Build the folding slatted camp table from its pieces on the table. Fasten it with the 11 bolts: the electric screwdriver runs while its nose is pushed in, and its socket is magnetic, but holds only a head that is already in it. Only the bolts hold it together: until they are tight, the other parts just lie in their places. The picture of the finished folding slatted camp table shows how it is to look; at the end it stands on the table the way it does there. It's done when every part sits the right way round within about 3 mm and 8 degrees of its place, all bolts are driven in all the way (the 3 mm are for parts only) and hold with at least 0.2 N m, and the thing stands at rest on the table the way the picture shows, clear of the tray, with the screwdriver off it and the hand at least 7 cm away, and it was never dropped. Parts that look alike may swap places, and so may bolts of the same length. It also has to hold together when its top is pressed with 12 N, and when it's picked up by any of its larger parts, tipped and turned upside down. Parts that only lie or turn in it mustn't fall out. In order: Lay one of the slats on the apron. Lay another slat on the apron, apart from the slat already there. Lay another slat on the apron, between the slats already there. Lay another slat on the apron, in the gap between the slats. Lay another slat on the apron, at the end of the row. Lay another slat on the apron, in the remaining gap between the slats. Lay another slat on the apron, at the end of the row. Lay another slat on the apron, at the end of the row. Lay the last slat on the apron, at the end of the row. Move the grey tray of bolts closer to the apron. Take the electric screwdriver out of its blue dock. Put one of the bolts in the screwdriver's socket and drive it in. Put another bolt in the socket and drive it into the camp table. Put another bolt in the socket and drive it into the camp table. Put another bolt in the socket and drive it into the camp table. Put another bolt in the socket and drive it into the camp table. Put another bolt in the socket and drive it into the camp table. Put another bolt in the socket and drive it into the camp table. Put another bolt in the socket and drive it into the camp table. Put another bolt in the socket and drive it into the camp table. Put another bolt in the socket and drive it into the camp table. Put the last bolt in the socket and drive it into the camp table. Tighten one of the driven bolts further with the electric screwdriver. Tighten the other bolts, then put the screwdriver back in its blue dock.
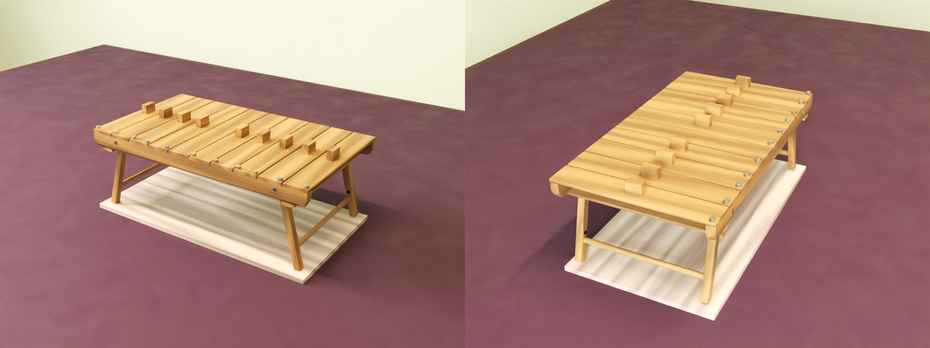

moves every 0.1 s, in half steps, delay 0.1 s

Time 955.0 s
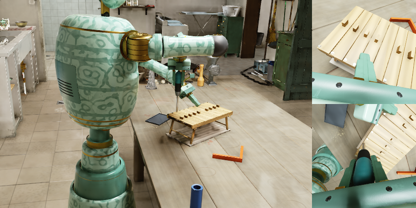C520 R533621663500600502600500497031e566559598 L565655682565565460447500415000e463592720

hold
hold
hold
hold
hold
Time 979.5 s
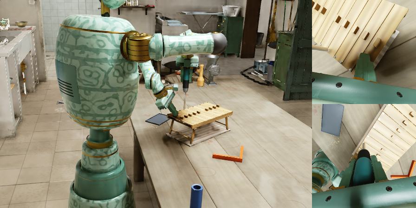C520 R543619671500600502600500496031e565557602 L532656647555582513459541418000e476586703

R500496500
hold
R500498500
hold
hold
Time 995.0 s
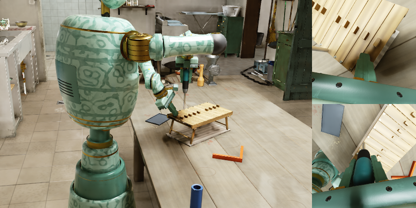C520 R543619672499600501600501496031e565557602 L532656647555582513459541418000e476586703

R517492512
R518498516
R515498516
R512500513
R510504507
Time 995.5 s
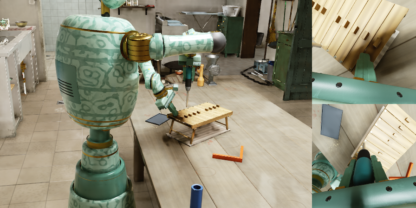C520 R547618675499600501600501496031e565556604 L532656647555582513459541418000e476586703

R507504504
R504502504
hold
hold
hold
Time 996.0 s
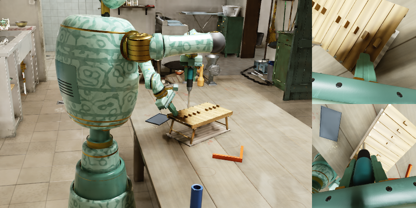C520 R549619677500600502600500496031e565557606 L532656647555582513459541418000e476586703

hold
hold
hold
hold
hold
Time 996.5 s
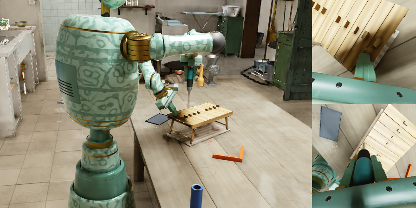C520 R549619677500600502600500496031e565557606 L532656647555582513459541418000e476586703

hold
hold
hold
hold
hold
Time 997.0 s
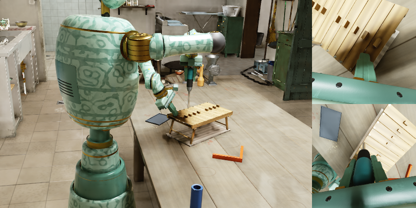C520 R549619677500600502600500496031e565557606 L532656647555582513459541418000e476586703

hold
R499500499
R499504499
R499508499
R500510500
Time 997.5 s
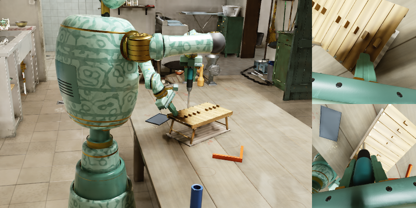C520 R549619677500600502600500496031e565557605 L532656647555582513459541418000e476586703

R500514500
R500512500
hold
R500510497
hold
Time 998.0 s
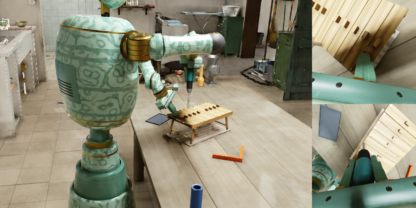C520 R549621677500600502600500497031e565558606 L532655647555582514459541418000e476586703

hold
R500508500
hold
hold
hold
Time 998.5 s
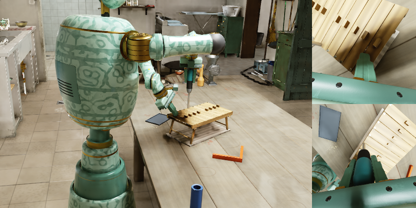C520 R549621677500600502600500496031e565558606 L532655647555582514459541418000e476586703

hold
hold
hold
hold
hold
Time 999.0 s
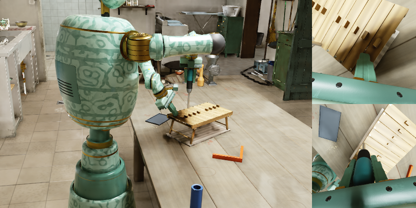C520 R549621677500600502600500496031e565558606 L532655647555582514459541418000e476586703

R499506499
R499504499
R499500499
R499494499
R500490500
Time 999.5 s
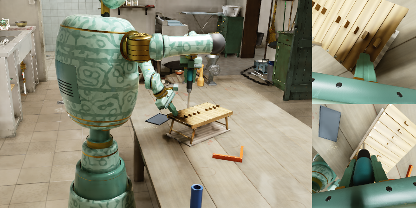C520 R549621677500600502600500496031e565558606 L532656647555582514459541418000e476586703

R501486501
R505480506
R514484512
R519492515
R519496515
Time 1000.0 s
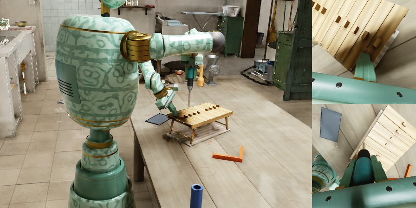C520 R550618678499600501600501496031e564556606 L532655647555582513459541418000e476586703

R518498513
R518498513
R515500513
R512502510
R510504507
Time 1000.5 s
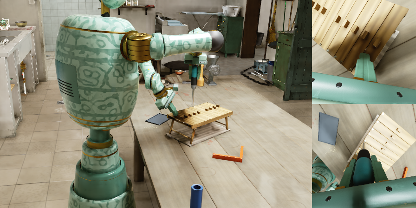C520 R555618682499600501600501496031e563556609 L532656647555582513459541418000e476586703

R504502504
R501500501
hold
hold
hold
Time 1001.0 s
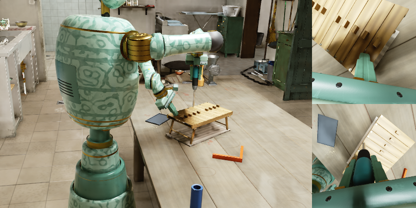C520 R557619683500600502600500496031e563556610 L532656647555582513459541418000e476586703

hold
hold
hold
hold
hold
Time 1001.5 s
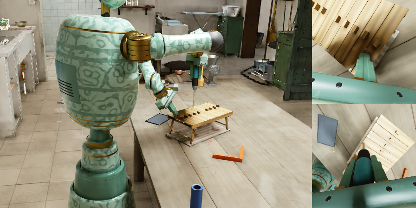C520 R557619683500600502600500496031e563556610 L532656647555582513459541418000e476586703

hold
hold
hold
hold
hold
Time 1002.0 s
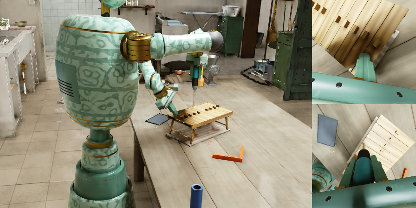C520 R557619683500600502600500496031e563556610 L532656647555582513459541418000e476586703

hold
hold
hold
R500500500
R499506501
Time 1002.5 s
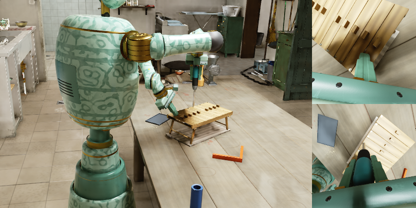C520 R557619683500600502600500496031e563556610 L532656647555582513459541418000e476586703

R497510500
R497512500
R500516500
R500514500
hold
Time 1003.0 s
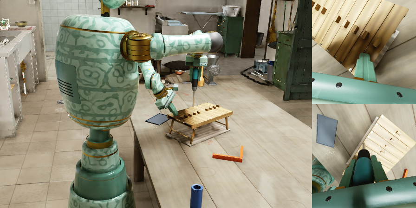C520 R556621683500600502600500496031e563557611 L532655647555582514459541419000e476586703

R500508500
R500510500
hold
hold
hold
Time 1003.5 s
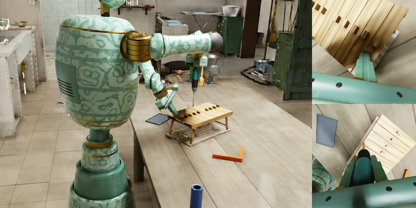C520 R556621683500600501600500496031e563558611 L532655647556582514459541419000e476586703

hold
hold
hold
Re500496500
hold
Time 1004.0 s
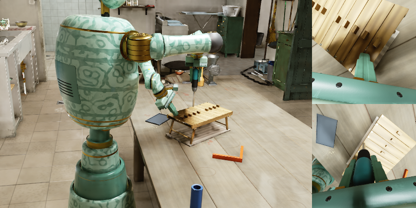C520 R556621683500600501600500496031e563558611 L532655647556582514459541419000e476586703

hold
hold
hold
hold
hold
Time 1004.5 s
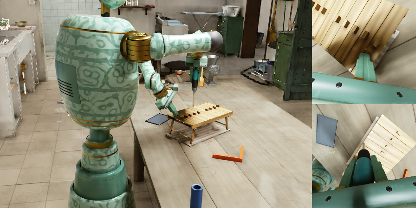C520 R556621683500600501600500496031e563557611 L532655647556582514459541419000e476586703

hold
hold
hold
hold
hold
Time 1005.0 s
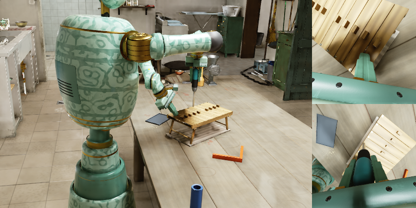C520 R556621683500600501600500496031e563557611 L532655647555582514459541419000e476586703

hold
hold
hold
hold
hold
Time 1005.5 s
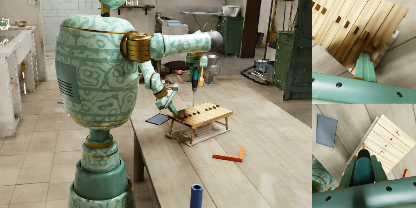C520 R556621683500600501600500496031e563557611 L532655647555582514459541419000e476586703

hold
hold
hold
hold
hold
